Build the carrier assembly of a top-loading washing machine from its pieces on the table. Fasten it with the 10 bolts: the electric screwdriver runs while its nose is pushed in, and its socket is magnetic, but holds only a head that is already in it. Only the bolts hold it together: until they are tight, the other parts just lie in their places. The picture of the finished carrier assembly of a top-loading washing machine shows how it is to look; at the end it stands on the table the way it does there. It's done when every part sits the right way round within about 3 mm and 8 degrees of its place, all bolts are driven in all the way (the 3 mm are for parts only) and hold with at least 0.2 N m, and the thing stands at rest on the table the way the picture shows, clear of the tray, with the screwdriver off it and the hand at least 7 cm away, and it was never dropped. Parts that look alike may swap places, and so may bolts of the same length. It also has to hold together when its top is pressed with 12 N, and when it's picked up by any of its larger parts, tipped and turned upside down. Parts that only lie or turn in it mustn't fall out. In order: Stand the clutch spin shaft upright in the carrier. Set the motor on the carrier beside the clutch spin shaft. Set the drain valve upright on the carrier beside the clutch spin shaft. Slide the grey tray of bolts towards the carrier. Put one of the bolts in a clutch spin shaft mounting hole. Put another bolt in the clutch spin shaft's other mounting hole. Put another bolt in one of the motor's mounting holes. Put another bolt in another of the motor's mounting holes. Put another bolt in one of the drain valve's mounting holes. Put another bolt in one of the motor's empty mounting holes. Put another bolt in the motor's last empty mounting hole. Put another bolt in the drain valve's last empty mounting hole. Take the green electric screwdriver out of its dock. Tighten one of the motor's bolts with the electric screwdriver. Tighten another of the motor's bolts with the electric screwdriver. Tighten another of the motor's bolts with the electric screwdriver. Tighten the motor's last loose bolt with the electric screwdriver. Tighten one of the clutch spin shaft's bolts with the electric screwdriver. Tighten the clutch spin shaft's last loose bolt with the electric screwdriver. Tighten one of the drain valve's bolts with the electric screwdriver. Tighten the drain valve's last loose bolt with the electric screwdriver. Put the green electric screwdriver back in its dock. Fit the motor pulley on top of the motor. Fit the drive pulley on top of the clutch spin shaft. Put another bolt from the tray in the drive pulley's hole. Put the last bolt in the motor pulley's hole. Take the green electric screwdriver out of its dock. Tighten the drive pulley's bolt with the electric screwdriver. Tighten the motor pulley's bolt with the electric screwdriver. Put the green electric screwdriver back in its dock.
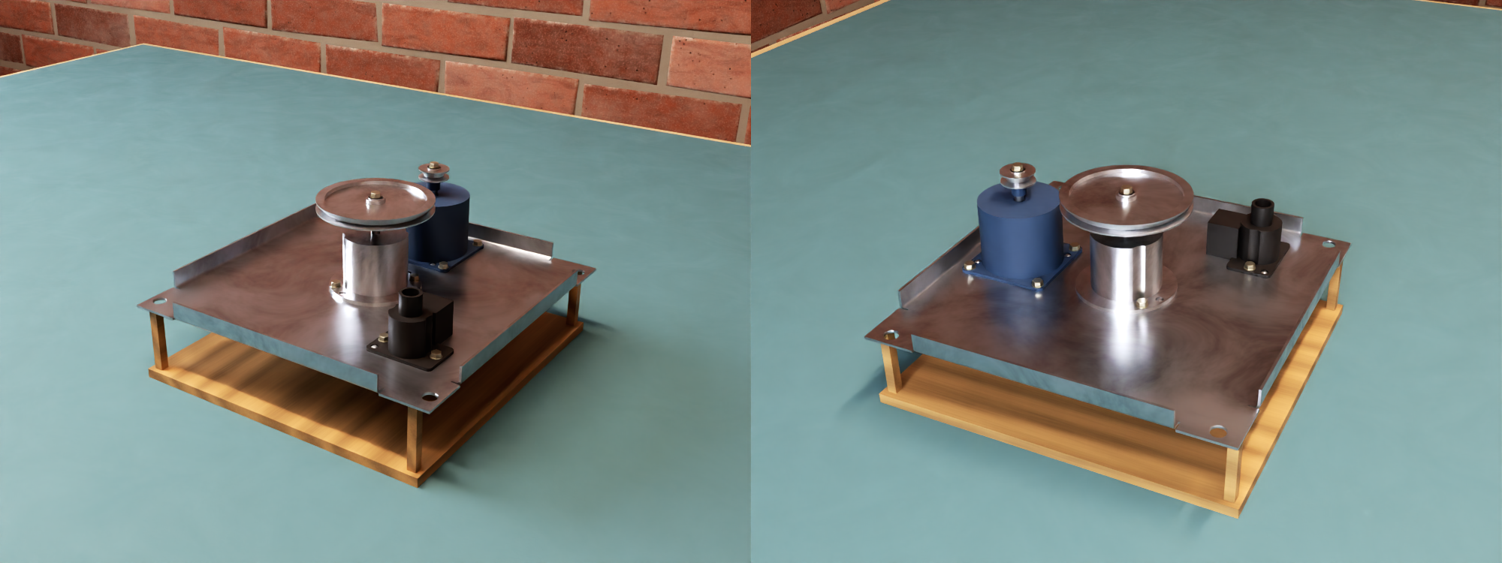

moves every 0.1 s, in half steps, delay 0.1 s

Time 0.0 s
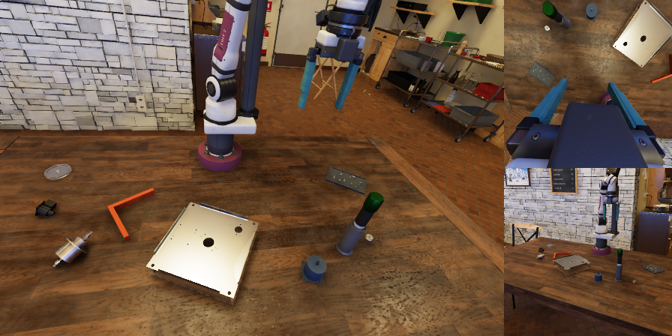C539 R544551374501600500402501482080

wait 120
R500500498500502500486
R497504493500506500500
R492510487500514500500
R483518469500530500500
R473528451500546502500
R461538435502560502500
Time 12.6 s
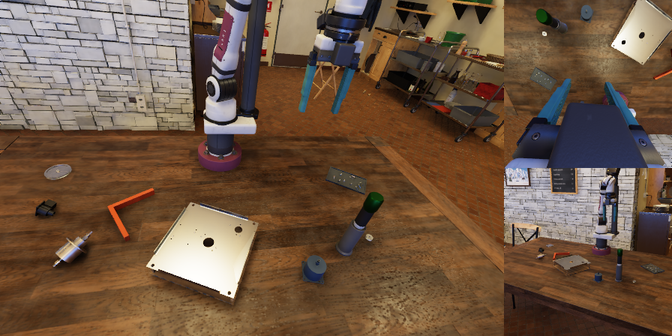C539 R541554369501600500400501499066

R452544428502570502500
R447544427500574502500
R444546429498574502500
R440548430498574502500
R434550431500574502500
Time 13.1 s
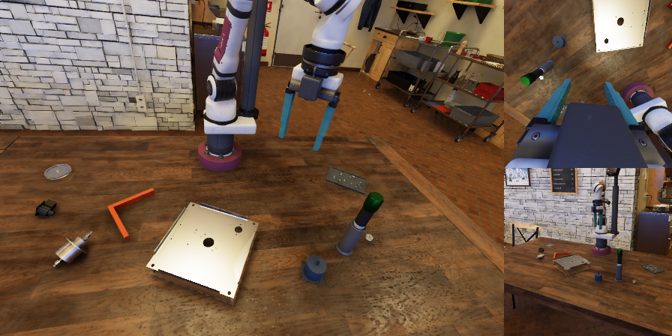C539 R528566351500600502420499560066

R429548434499572504500
R423546437499572504500
R420544441497572504500
R417542445497570504500
R415542448499570504500
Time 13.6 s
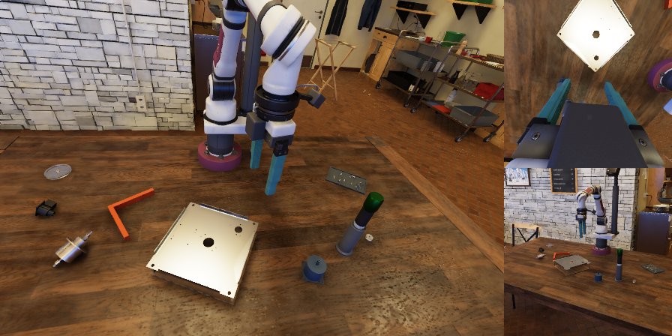C539 R507579334500600504474496597066

R412542452499568504500
R410540456499568504500
R407540461499568504500
R406540465499566504500
R406538469499566504500
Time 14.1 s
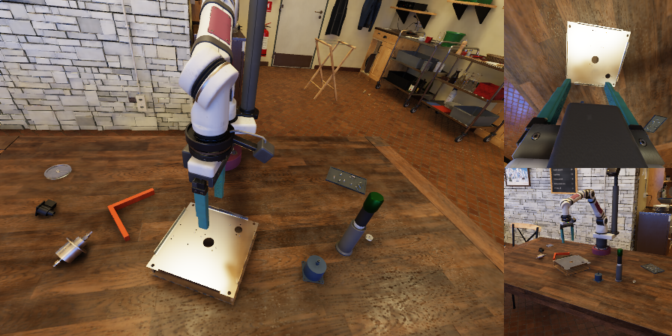C539 R486589324501600505531495595066

R405538475499564504500
R404538479499564504500
R399540484499564504500
R396542490501564504500
R398540494501562506500
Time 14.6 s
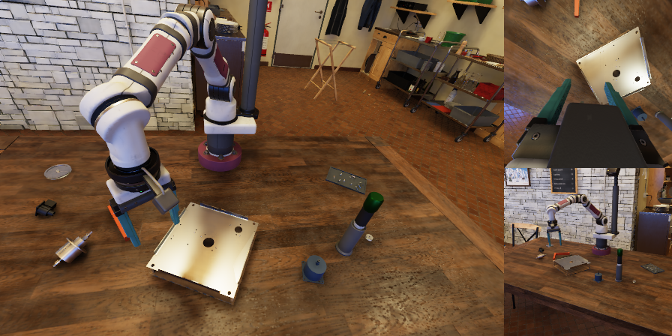C539 R457600318503600506582494556066

R401538497501562506500
R401536501501560504500
R400536505501560504500
R399536511501560504500
R401536515501560504500
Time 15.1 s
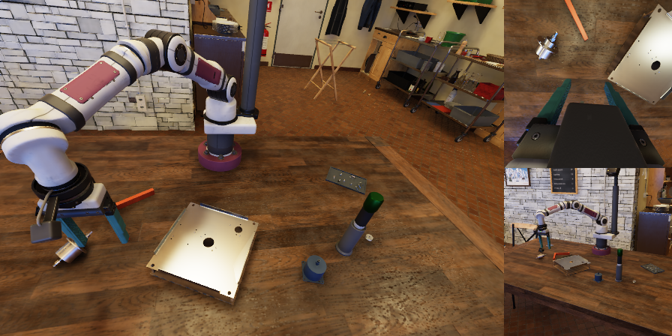C539 R433609318504600507600496508066

R404536522501558504500
R409534526501556504500
R419530524501548504500
R436526519501538504500
R458518512501524504500
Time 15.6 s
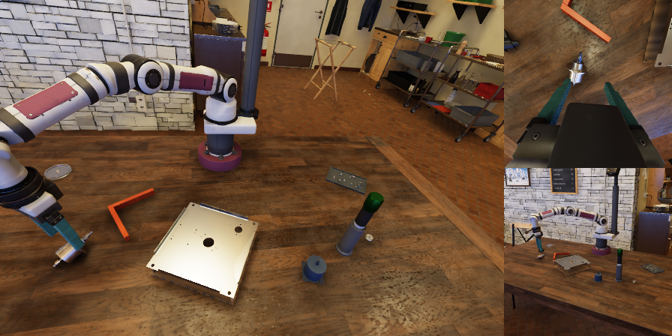C539 R408619325506600507589498455066

R477510507500512502500
hold
hold
hold
hold
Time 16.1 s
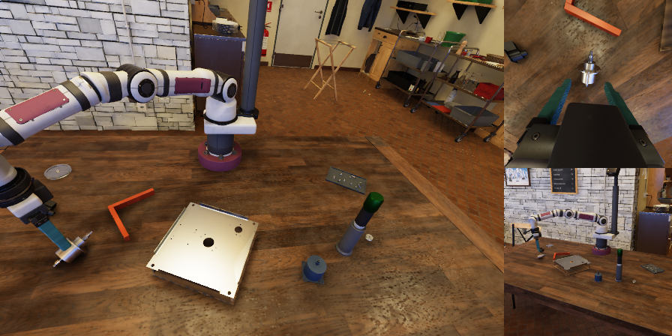C539 R404621326505600507585499448066

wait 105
R498500500500500500487
R500504500
R500512500
R500528500500502500500
R502546500500504500500
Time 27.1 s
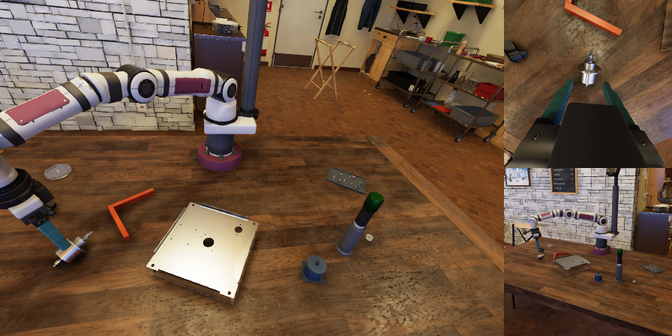C539 R403623326505600507585499448053

R502554500
R502552500500502500500
R502544502
R502536502500502502500
R500526500
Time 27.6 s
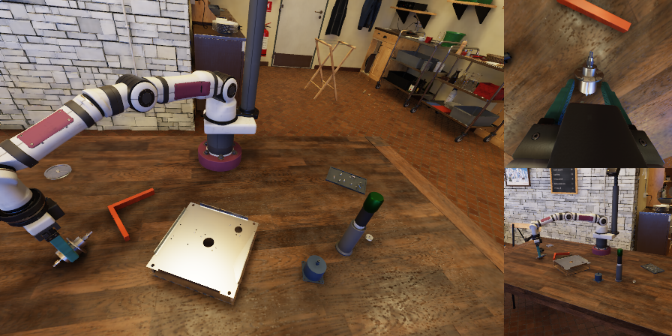C539 R404636327505600507584499446053

R500516500
R500508502
hold
hold
hold
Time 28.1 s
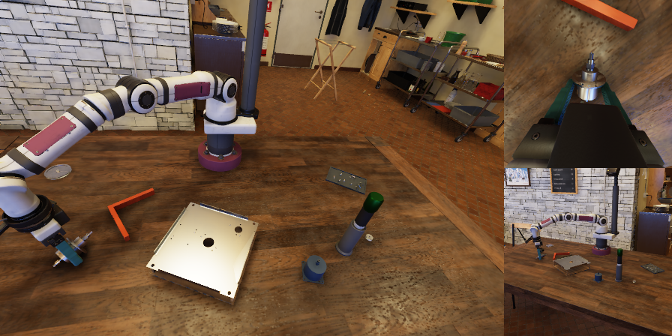C539 R404639327505600507584500445053

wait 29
R500500500500500500460
R500500500500500500460
R500500500500500500460
R500500500500500500460
hold
hold
hold
hold
hold
hold
hold
hold
hold
hold
hold
hold
hold
hold
hold
hold
hold
R500496500
R502492500500498500500
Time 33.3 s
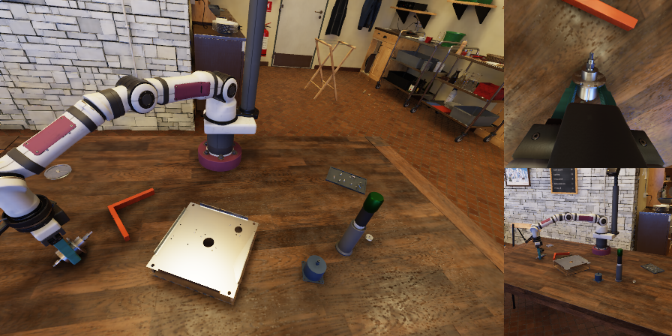C539 R404639327505600507584500445040

R500482500500494500500
R500476500500486500500
R502478500500472500500
R504484501498456500500
R504490501498442500500
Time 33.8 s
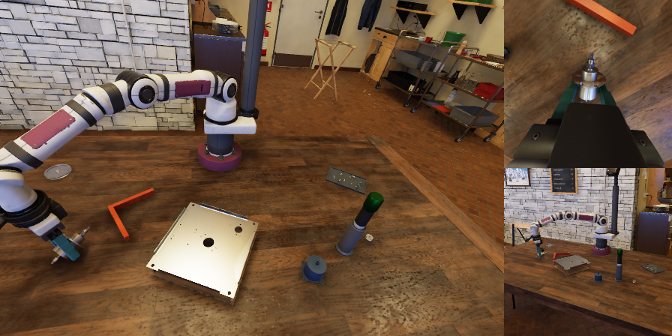C539 R404635327504600507589500455040

R504496501498434500500
R506500501498430500500
R506502501500430500500
R506500501500430500500
R506500501500430500500
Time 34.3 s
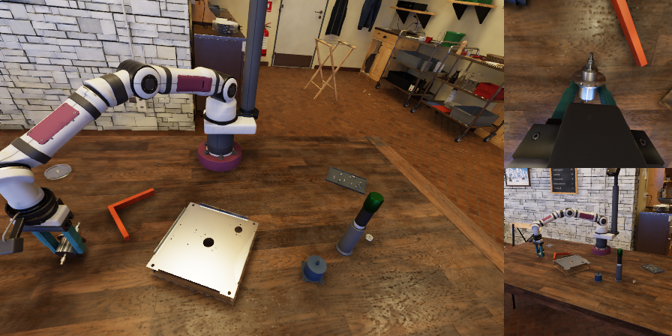C539 R405634327499600506598500520040

R506500503500430500500
R506500503502430500500
R506502501504438501500
R504506501502448502500
R504512501502464502500
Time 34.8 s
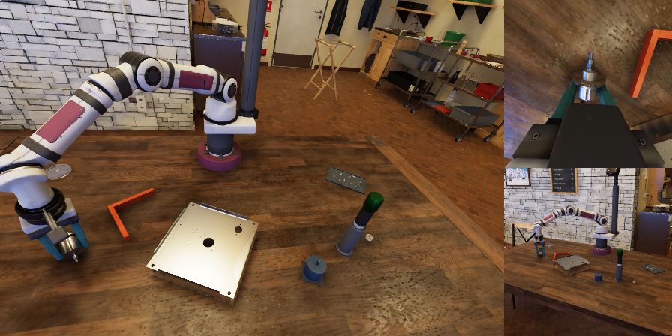C539 R407635327495600505568500573040

R502516502502480500500
R500516502
R498514500
R500508500
R500504500
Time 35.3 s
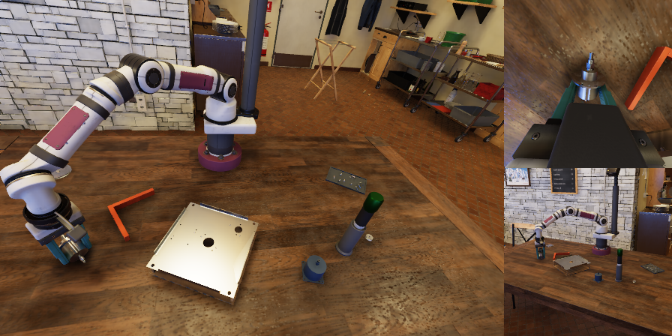C539 R407639327493600505558500581040

hold
R500504500500498500500
hold
hold
hold
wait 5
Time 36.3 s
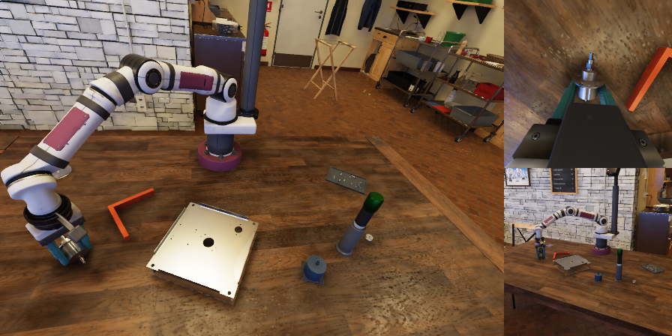C539 R407639327493600504557500582040

hold
R500502500
R502502500
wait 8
R502502500500502500515
R502502500500502500509
R500502500
hold
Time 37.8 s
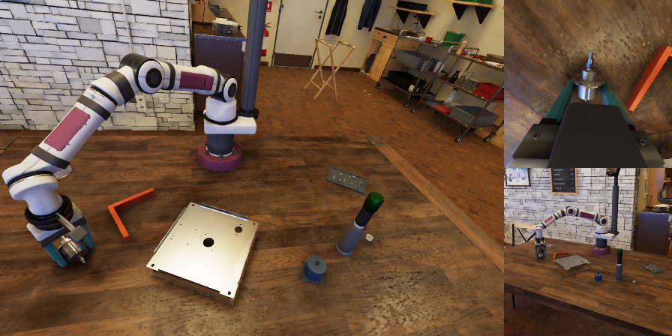C539 R407639327493600504558501582055

hold
hold
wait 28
R500500502505498507500
R500500502512498516500
R499502504523500532500
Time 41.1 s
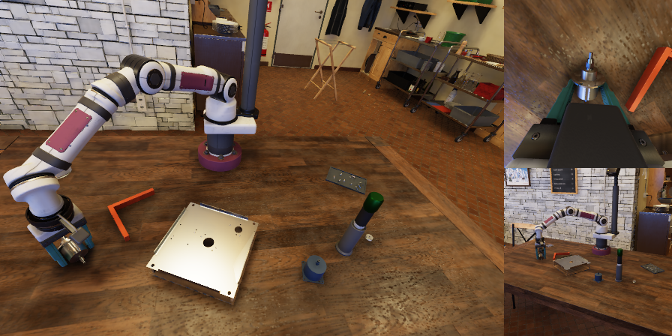C539 R407639327488599508557500582049

R495500503533500546500
R494496501536498552500
R494494499534500552500
R496494499524500538500
R498496502515500523500
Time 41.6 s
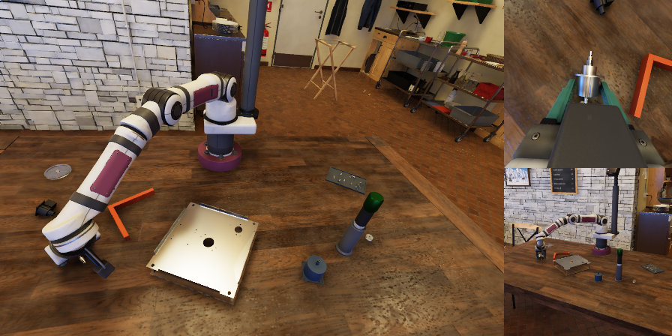C539 R406639328453582533557499582049

R500500502506500511500
hold
hold
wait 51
R500500500500500500460
R500500500500500500460
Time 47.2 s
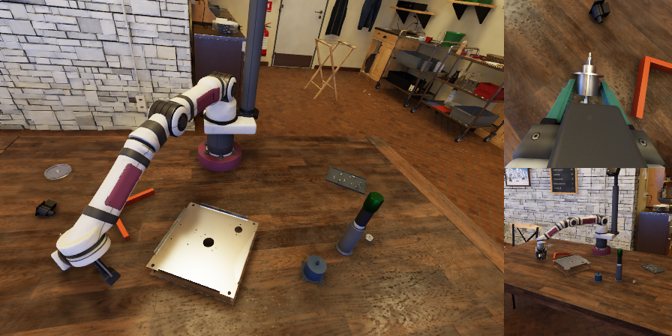C539 R406638328448577537557500582049

R500500500500500500460
R500500500500500500460
R500500500500500500490
R500500500500500500490
R500500500500500500490
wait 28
R500498500
R500494500
R504482499500498498500
